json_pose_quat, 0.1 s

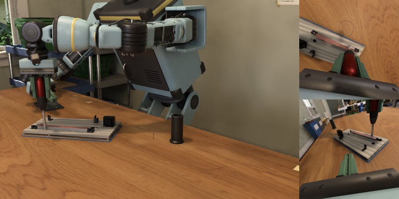R 486 -86 75, 1 94 -35, 100 -1 1, 2. L 616 77 145, -1 0 -100, 70 -71 0, 33. Base. Camera 1118 1070 409, -69 -67 -26, -69 72 0
{"right": {"position": [0.486, -0.086, 0.075], "rotation": [0.400, -0.582, -0.580, -0.406], "gripper": 0.002}, "left": {"position": [0.616, 0.077, 0.145], "rotation": [0.000, 0.925, 0.380, -0.004], "gripper": 0.033}, "base": [0.000, 0.000, 0.000]}

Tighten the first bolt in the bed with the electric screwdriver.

{"right": {"position": [0.487, -0.086, 0.075]}, "left": {"position": [0.617, 0.078, 0.140], "rotation": [0.001, 0.925, 0.380, -0.001], "gripper": 0.023}}
